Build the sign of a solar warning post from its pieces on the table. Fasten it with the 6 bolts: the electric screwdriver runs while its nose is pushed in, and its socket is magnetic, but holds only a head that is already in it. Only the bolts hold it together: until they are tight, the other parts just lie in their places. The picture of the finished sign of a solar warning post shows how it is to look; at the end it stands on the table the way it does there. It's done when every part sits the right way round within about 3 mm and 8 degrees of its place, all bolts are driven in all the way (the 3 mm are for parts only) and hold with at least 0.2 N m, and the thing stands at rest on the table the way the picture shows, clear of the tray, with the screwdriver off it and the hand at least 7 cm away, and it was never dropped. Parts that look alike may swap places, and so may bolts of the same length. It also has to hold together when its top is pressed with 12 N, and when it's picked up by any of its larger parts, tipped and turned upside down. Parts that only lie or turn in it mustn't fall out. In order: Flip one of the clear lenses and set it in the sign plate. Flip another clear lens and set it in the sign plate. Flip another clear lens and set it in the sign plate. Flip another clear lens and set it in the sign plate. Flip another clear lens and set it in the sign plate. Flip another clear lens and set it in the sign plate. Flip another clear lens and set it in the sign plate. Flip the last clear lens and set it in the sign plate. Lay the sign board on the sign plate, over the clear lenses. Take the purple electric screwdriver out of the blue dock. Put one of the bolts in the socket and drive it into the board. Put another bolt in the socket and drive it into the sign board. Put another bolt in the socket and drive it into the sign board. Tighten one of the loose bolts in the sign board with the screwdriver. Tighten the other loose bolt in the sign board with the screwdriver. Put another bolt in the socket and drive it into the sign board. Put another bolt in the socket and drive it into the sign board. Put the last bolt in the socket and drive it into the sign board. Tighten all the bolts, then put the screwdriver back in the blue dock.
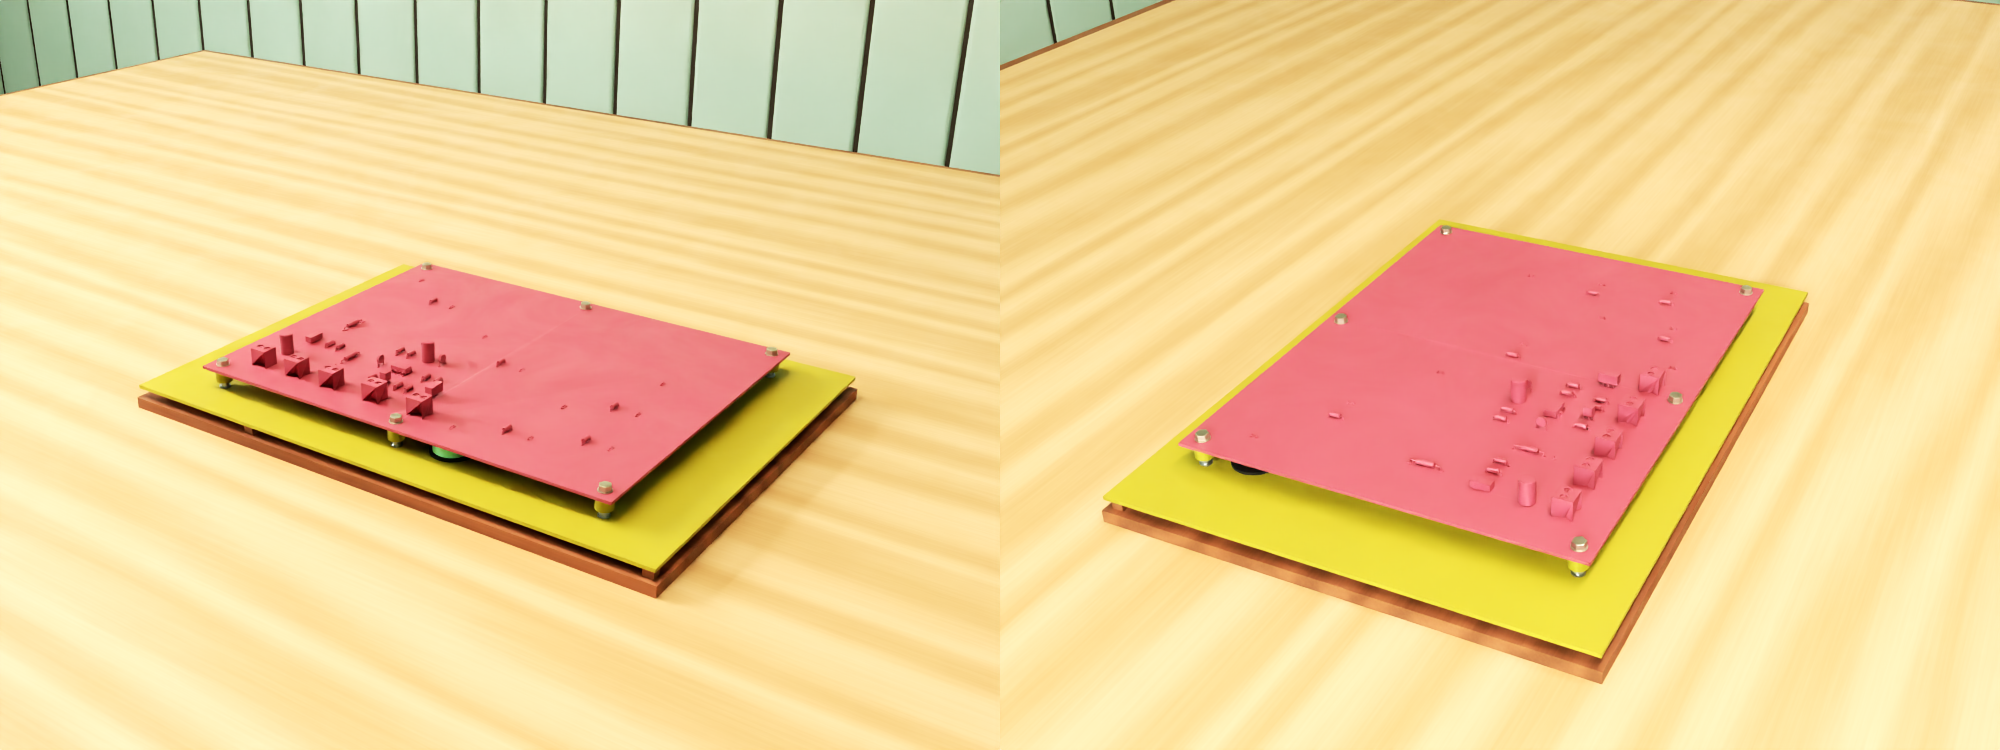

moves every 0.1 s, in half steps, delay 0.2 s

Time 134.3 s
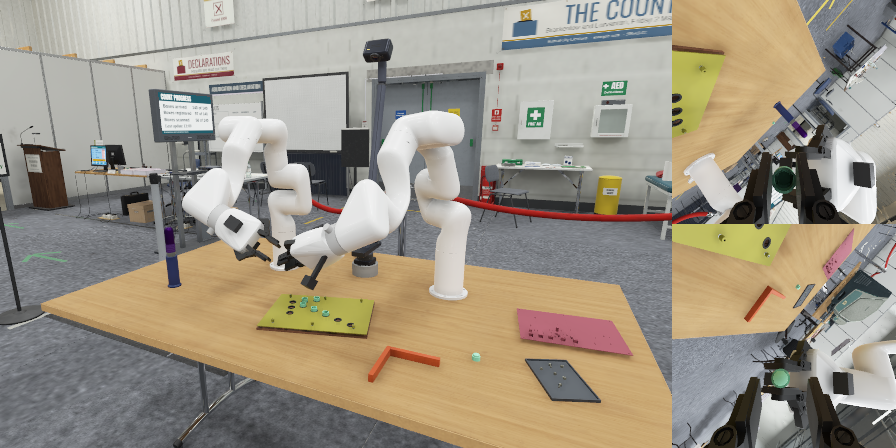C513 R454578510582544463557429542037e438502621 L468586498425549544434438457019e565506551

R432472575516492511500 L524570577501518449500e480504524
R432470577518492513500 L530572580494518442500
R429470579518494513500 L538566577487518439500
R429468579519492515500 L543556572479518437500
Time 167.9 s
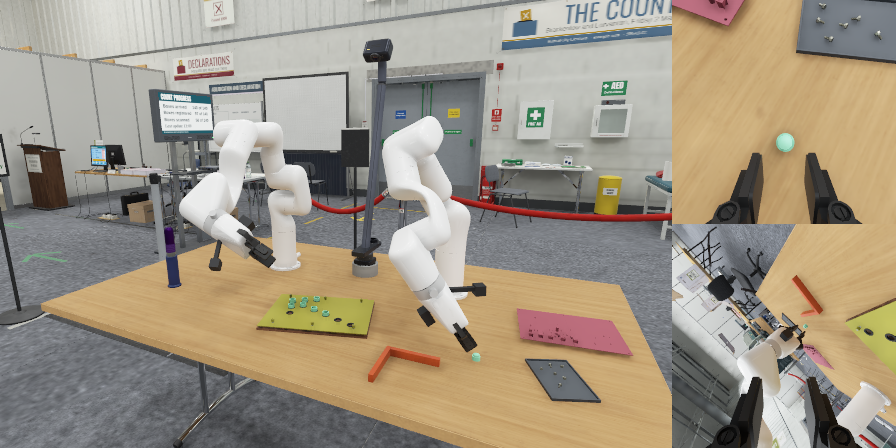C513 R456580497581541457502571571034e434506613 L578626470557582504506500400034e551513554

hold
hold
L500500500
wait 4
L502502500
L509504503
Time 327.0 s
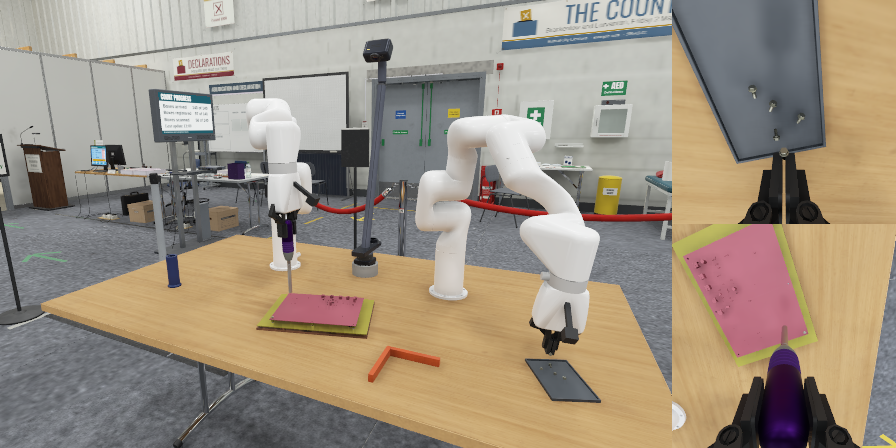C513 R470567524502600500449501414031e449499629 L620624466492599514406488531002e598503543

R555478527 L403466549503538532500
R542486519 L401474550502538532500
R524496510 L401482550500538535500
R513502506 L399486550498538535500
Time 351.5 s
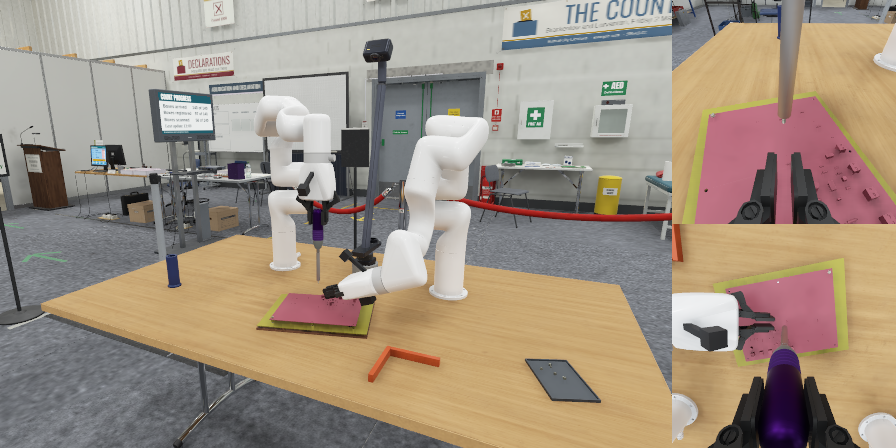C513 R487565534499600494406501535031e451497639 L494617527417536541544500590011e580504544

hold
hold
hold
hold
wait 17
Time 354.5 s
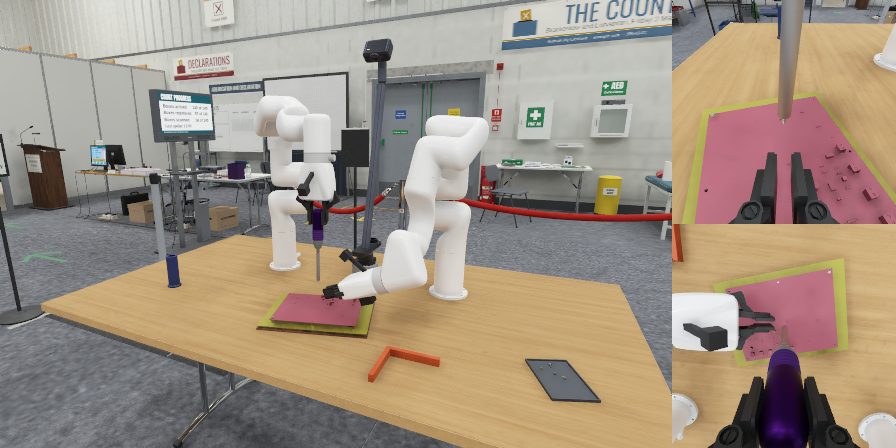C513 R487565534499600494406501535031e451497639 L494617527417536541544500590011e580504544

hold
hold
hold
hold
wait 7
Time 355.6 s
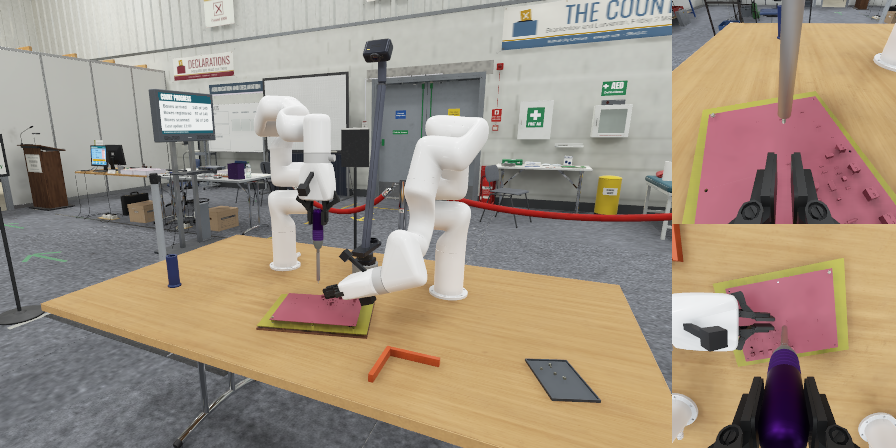C513 R487565534499600494406501535031e451497639 L494617527417536541544500590011e580504544

hold
hold
hold
hold
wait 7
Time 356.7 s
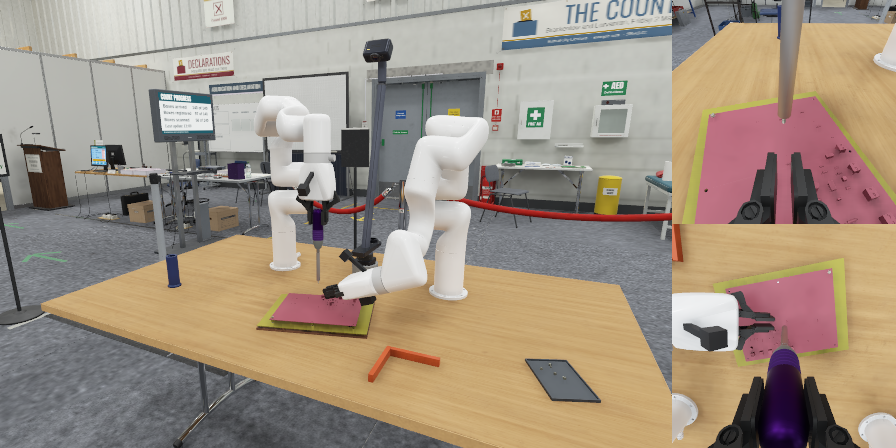C513 R487565534499600494406501535031e451497639 L494617527417536541544500590011e580504544

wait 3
R504500501 L504500499
R513502506 L510500496
R529508513 L520500488502498498500
R544512519502500500500 L529498483505498495500
R559516526504500499500 L543498476512494490504
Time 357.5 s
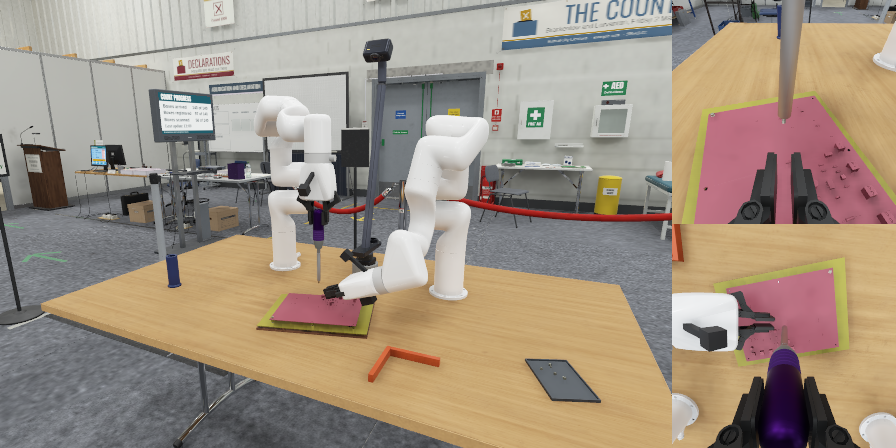C513 R488565535499600494407501536031e451497639 L496617527417536541544500590011e580504544

R575520534 L552496473522490484500
R584524538504500497500 L560494471532484474500
R588530538504500497500 L566492468541480465497
R576538531506500499500 L566490468548476459500
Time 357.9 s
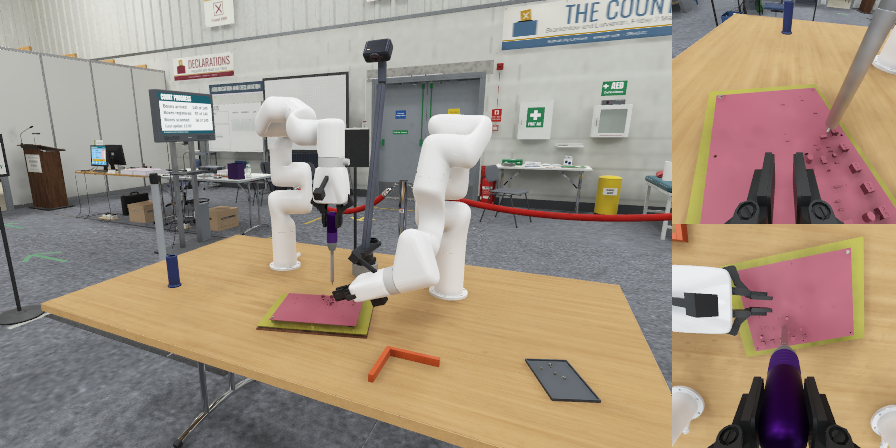C513 R501569541500600496407501536031e453498638 L505617522418539541539486591015e584502547

R566542529 L568488468553470454500
R546542520502500498500 L564486469555466452500
R529538513 L561484467554466450500
R515530505 L563486465552464450500
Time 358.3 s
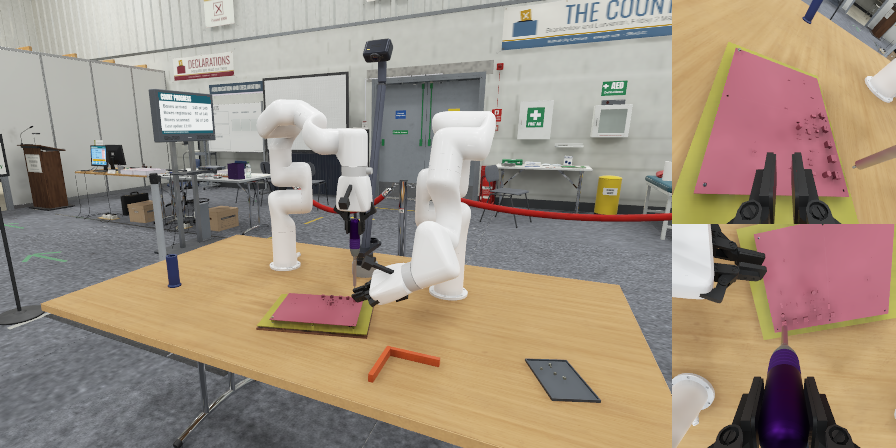C513 R517578548501600499407501536031e454498634 L520614515423550541507443582013e588500553

R505518503 L561488467549462453500
R500508500 L563490467550458451500
R500504500 L561492465548458451500
L565496464546456451500
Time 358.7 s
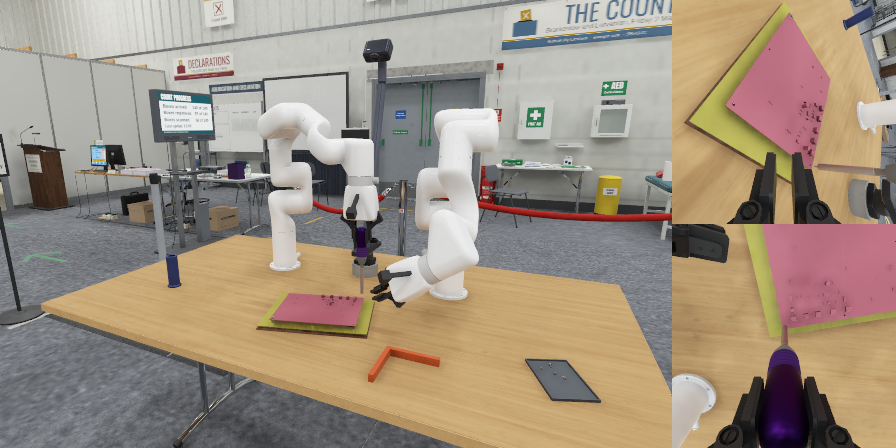C513 R519583549501600499407502536031e455499632 L533612509431559541465423552013e590499557

L564500469544454452500
L565500466544452452500
L562502469540452452500
L567504466540448450500
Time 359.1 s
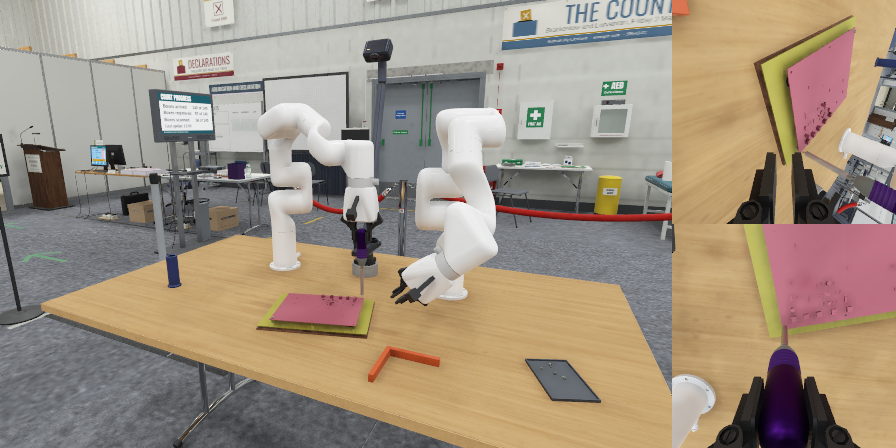C513 R519583548501600499407502536031e455499632 L544611503438567541432428516013e592499557

L564504469538446451500
R500498500502500500500 L563502467535446453500
L564500469533446454500
L569500466532442452500
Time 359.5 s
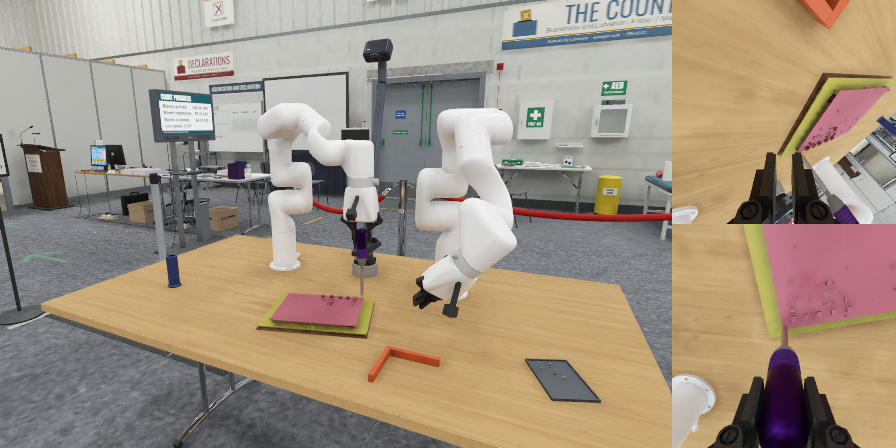C513 R519583548501600499407502536031e455499632 L557612496447575540415456470013e593499555

L566502468531442454500
L564502469529440454500
L564500471526440453500
L564500471524438453500
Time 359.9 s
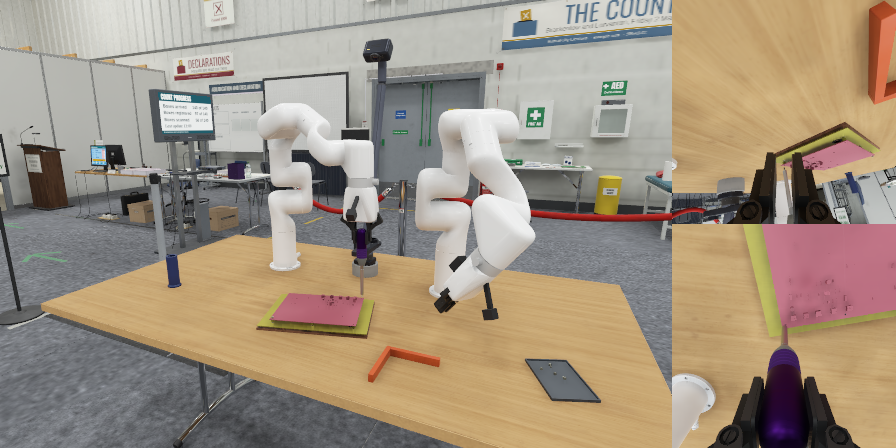C513 R519583548502600500407501536031e455499632 L571612490457582538428494431013e594499553

L564500471521438456500
L566502468519436456500
L566502468517434456500
L562508469515434457500
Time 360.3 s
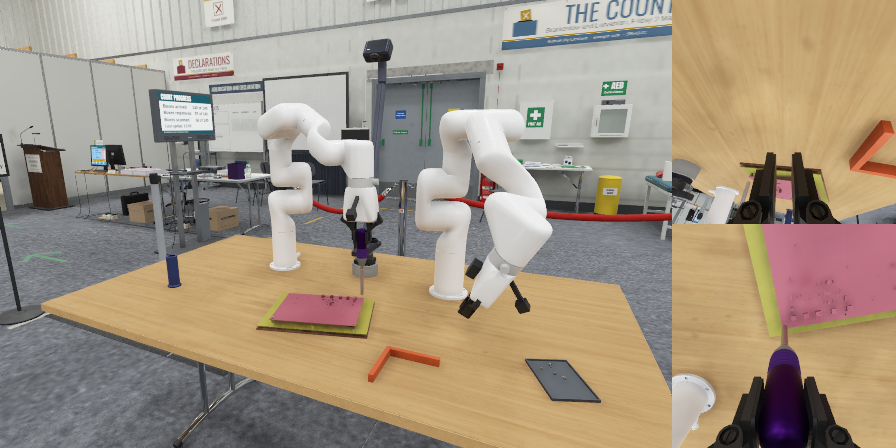C513 R519583548502600500407501536031e455499632 L584612484468588536468525409013e595500551

L563514467513432457500
L560520469511434458500
L560524471509432458500
L558526470505432461500
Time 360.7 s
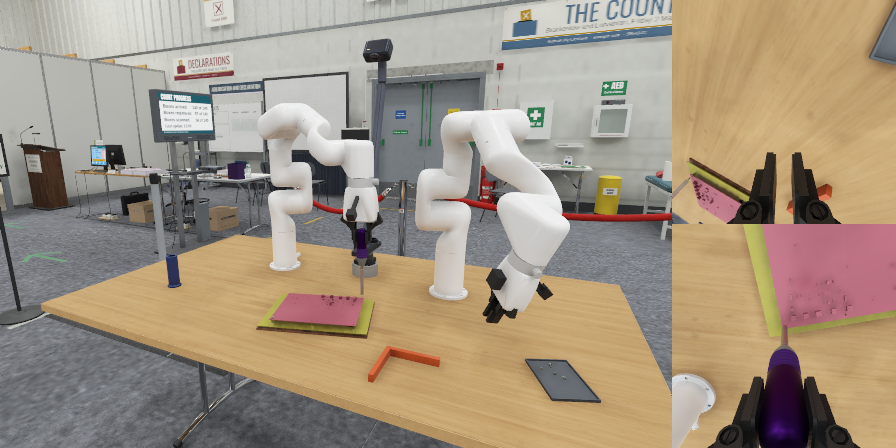C513 R519583548502600500407501536031e455499632 L599615477480592533529537412012e595502546

L560528469503430461500
L562528469501430459500
L560528471499430462500e501514471
L554530474498436466500
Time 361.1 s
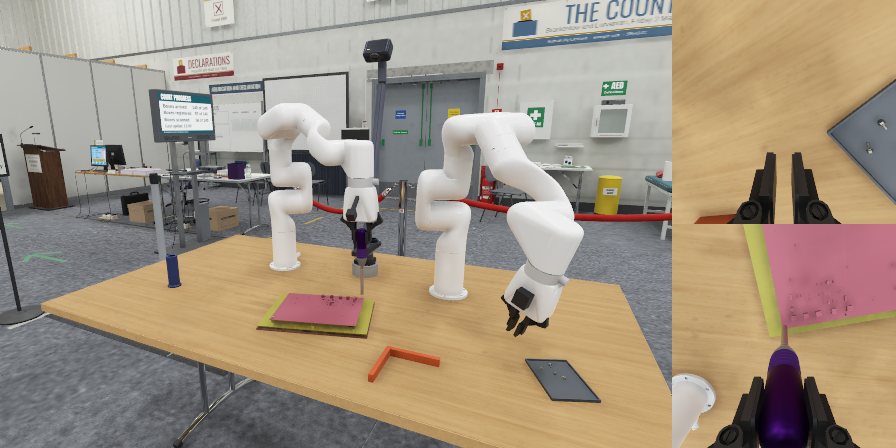C513 R519583548502600500407501536031e455499632 L610620471490595529571528435013e594504540

L551532479497442470500
L538532483496454474500
L526526487497468482500
L515520491498480488500
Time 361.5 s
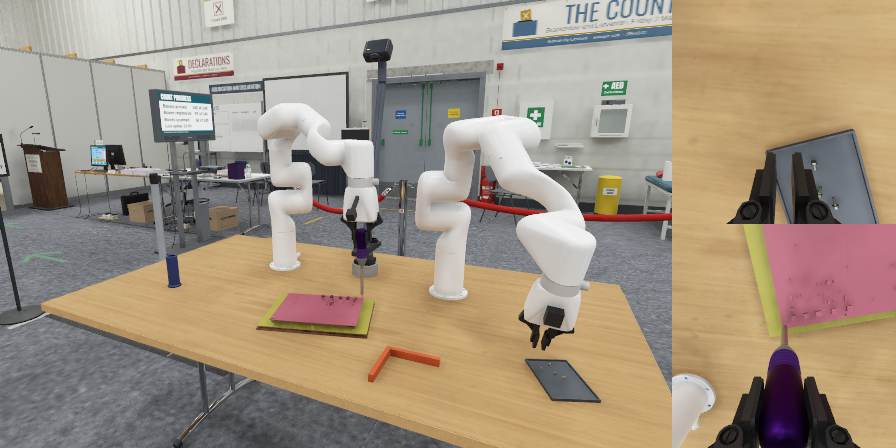C513 R519583548502600500407501536031e455499632 L622627466501596526597506475013e594507534

L508514497499490494500
L504508497
hold
hold
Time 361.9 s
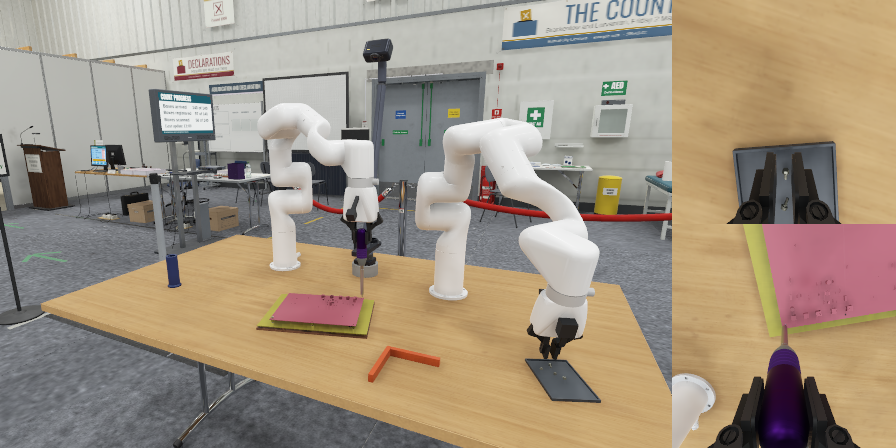C513 R519583548502600500407501536031e455499632 L624630465503596526599501485013e593509531

hold
hold
hold
hold
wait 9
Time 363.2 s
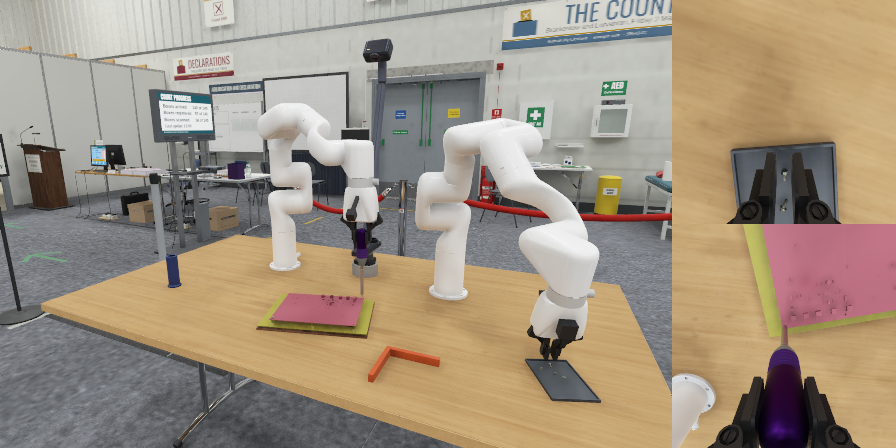C513 R519583548502600500407501536031e455499632 L624630465503597526599501485013e593509531

hold
R500500500
R498502500
hold
R498502500
hold
R500502500
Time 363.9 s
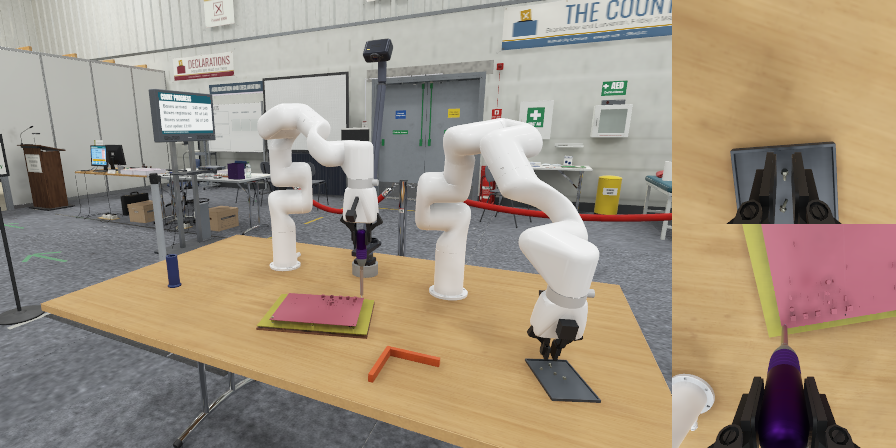C513 R519584548502600500407502536031e455499632 L624630465503597526599501485013e593509531

hold
hold
hold
hold
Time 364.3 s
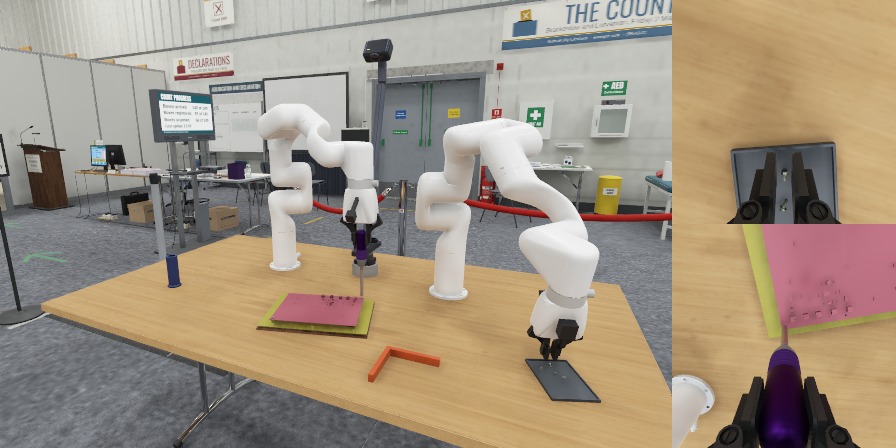C513 R519584548502600500407501536031e455499632 L624630465503597526599501485013e593509531

hold
hold
hold
R498498498
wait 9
R500502500
R500504500
R500506500
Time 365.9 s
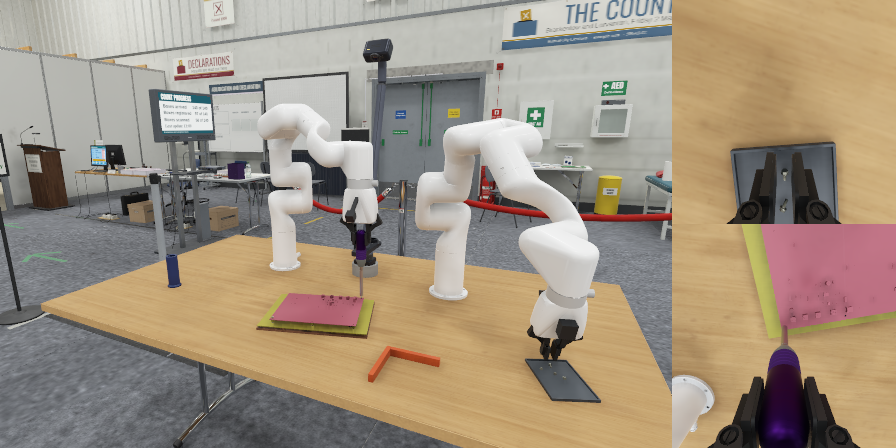C513 R519584548502600500407502536031e455499632 L624630465503597526599501485013e593509531

hold
R500502500
R500502500
R500502500
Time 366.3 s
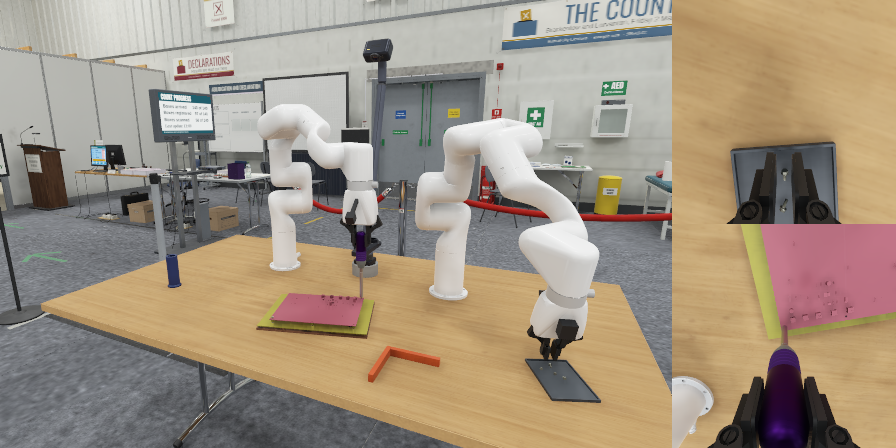C513 R519585548501600500407501536031e455499631 L624630465503597526599501485013e593509531

R500502500
hold
hold
hold
R500500500
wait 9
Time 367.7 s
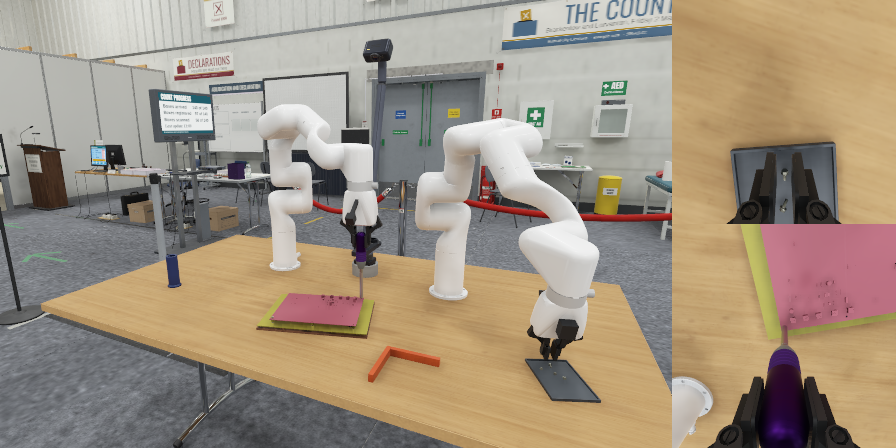C513 R519586548501600500407501536031e455499631 L624630465503597526599501485013e593509531

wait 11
R500504500
R502506500
R500510500
R500512500
hold
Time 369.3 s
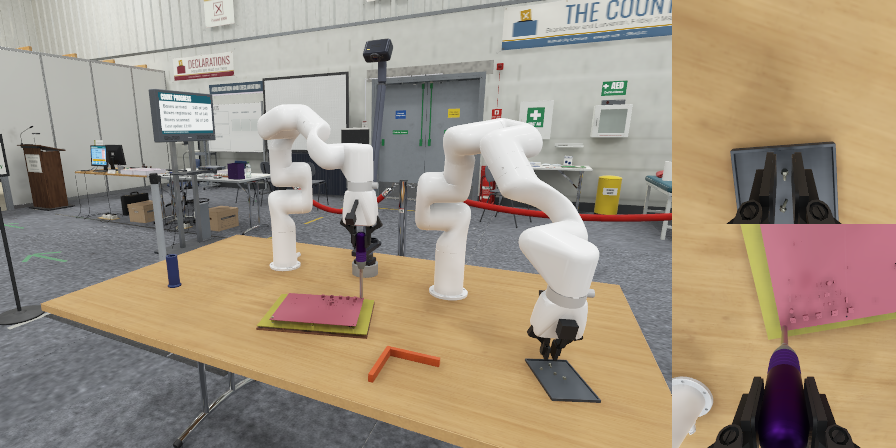C513 R519586548501600500407501536031e455499631 L624630465503597526599501485013e593509531

hold
hold
hold
hold
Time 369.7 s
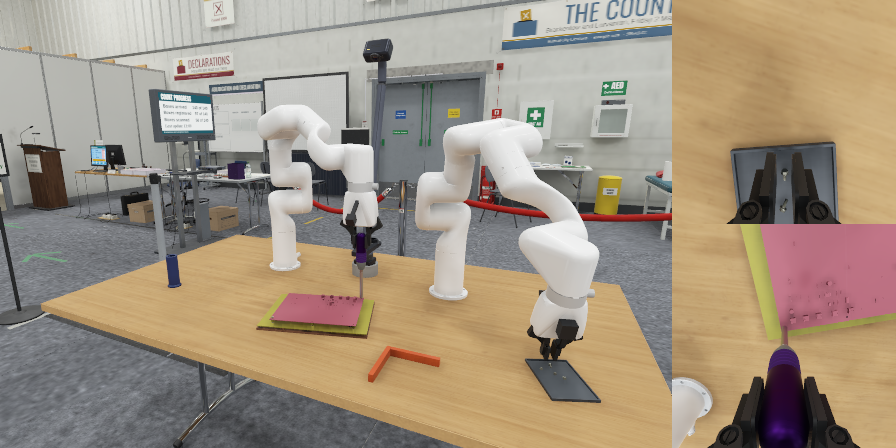C513 R519586548501600500407501536031e455499630 L624630465503597526599501485013e593509531

hold
hold
hold
hold
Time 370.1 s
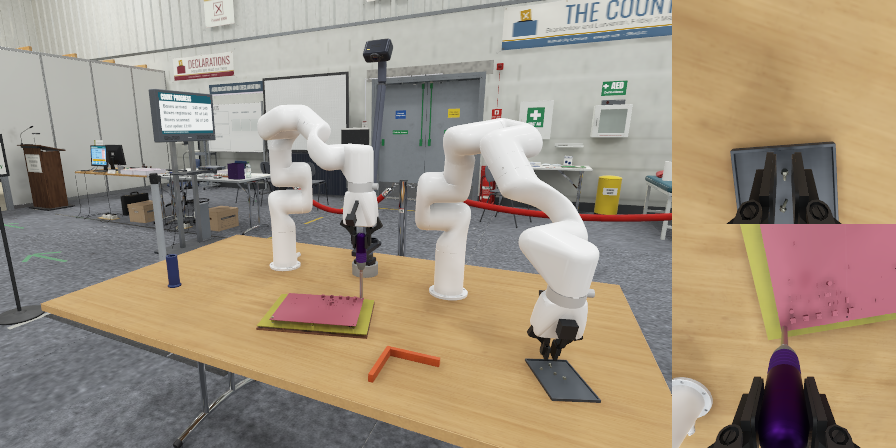C513 R519586548501600500407501536031e455499630 L624630465503597526599501485013e593509531

hold
hold
hold
hold
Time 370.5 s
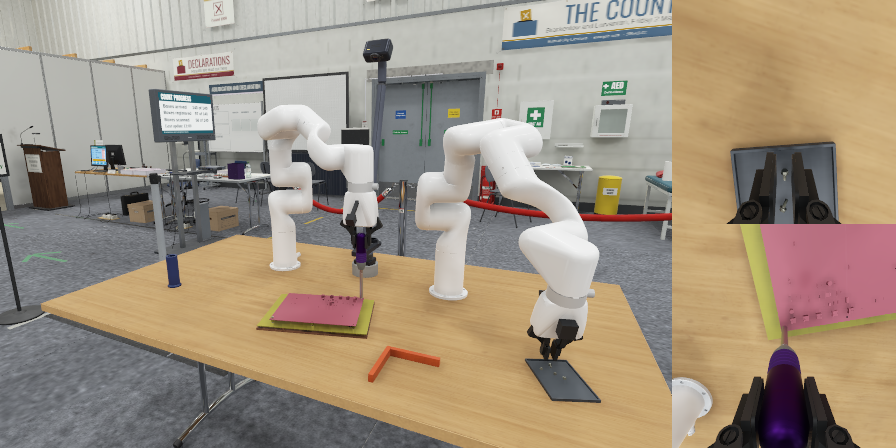C513 R519587548501600500407501536031e455499630 L624630465503597526599501485013e593509531

hold
hold
hold
hold
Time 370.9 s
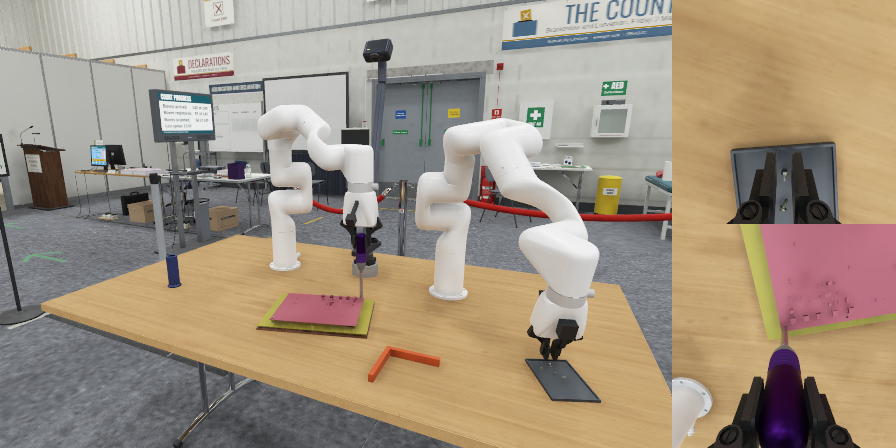C513 R519587548501600500407501536031e455499630 L624630465503597526599501485013e593509531

hold
hold
hold
hold
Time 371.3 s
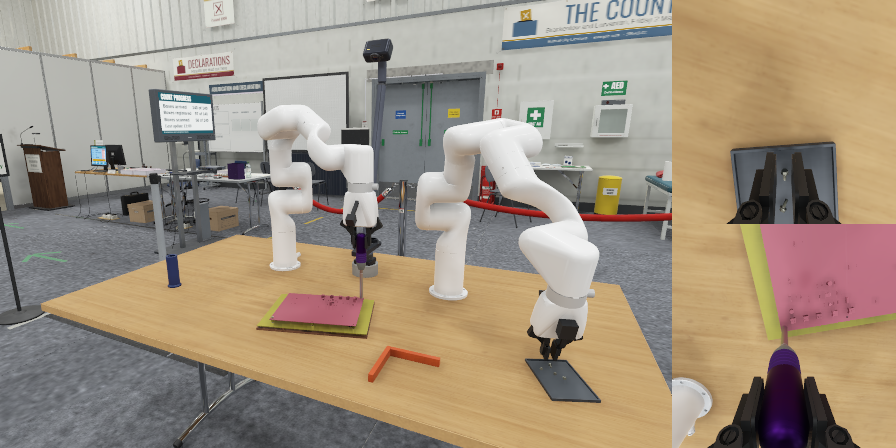C513 R519587548501600500407501536031e455499630 L624630465503597526599501485013e593509531

hold
hold
hold
hold
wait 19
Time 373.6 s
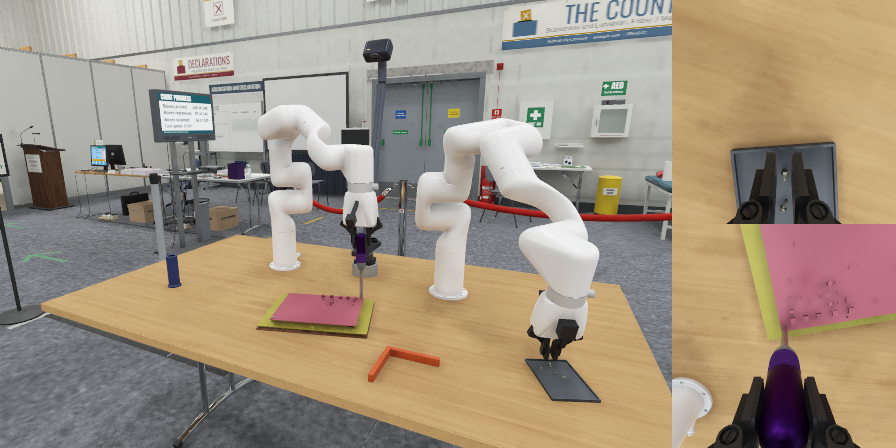C513 R519587548501600500407501536031e455499631 L624630465503597526599501485013e593509531

hold
hold
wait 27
L500502502500508500500
L503506504500514500500
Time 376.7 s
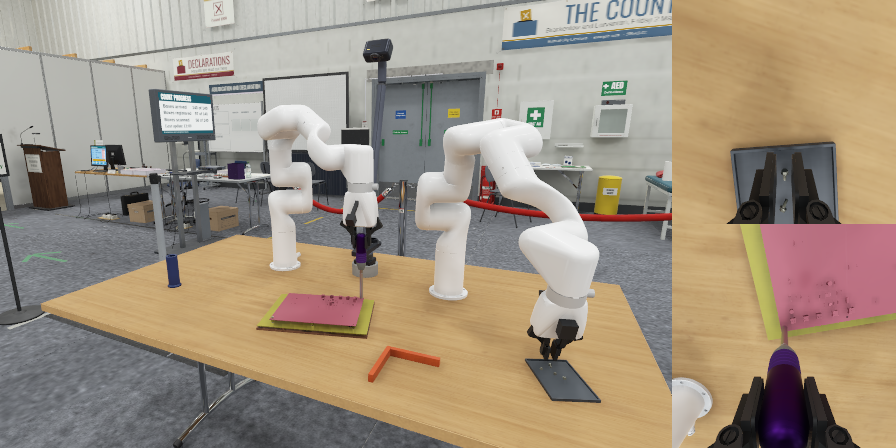C513 R519587548501600500407501536031e455499631 L624630465503597526599501485013e593509531

L503508506500520500500
L505506505500520500500
L503504504500514500500
hold
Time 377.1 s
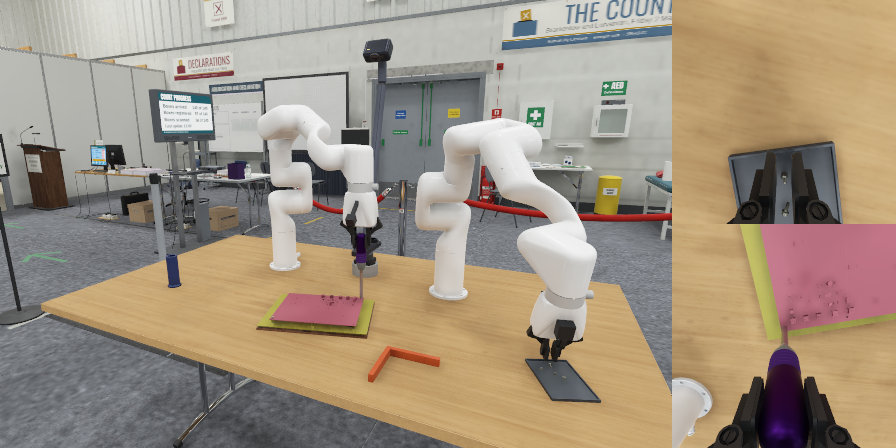C513 R519587548501600500407501536031e455499631 L624631466506597525597501474013e593509532

hold
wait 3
L502502500
L501506496
L501508496
